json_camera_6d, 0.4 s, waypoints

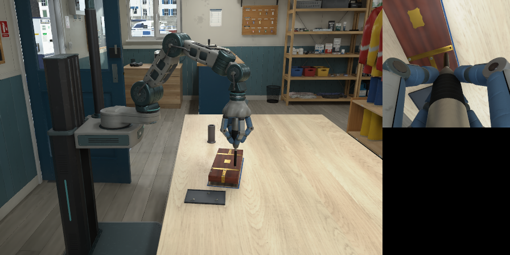R 174 47 1300, -1 97 24, 28 24 -93, 23, tips 0 -26 155, 28 0 156, 0 16 156, -15 0 156. Base. Camera 1374, -1 -95 -30
{"arm": {"position": [0.174, 0.047, 1.300], "rotation": [0.959, -0.056, 0.279, 0.284, 0.238, -0.929], "gripper": 0.023, "thumb": [0.000, -0.026, 0.155], "index": [0.028, 0.000, 0.156], "middle": [0.000, 0.016, 0.156], "ring": [-0.015, 0.000, 0.156]}, "base": [0.000, 0.000, 0.000]}

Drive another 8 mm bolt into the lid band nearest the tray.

{"arm": {"position": [0.182, 0.050, 1.303], "rotation": [0.959, -0.057, 0.278, 0.284, 0.238, -0.929], "gripper": 0.008, "thumb": [-0.001, 0.000, 0.140], "index": [-0.009, -0.009, 0.132], "middle": [-0.007, -0.013, 0.136], "ring": [0.021, -0.010, 0.128]}, "base": [0.000, 0.000, 0.000]}
